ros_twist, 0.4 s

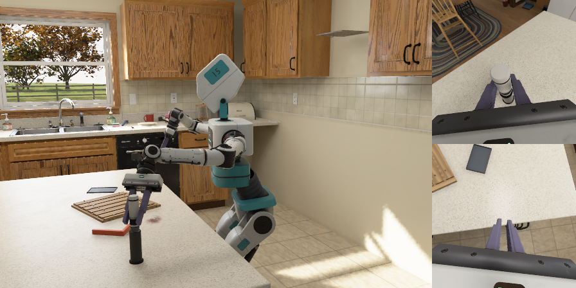R 418 -270 170, 41 0 -91, 0 -100 0, 14. L 490 803 150, 23 67 -71, 95 -32 0, 35. Base. Camera 361 2025 594, -12 -98 -16, -99 12 -1

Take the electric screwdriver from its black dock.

right_twist: {linear: {x: 0.000, y: 0.000, z: 0.000}, angular: {x: 0.00, y: 0.00, z: 0.00}}
right_gripper: {position: 0.014}
left_twist: {linear: {x: 0.000, y: 0.000, z: 0.015}, angular: {x: 0.00, y: 0.00, z: 0.00}}
left_gripper: {position: 0.000}
cmd_vel: {linear: {x: 0.000, y: 0.000}, angular: {z: 0.000}}
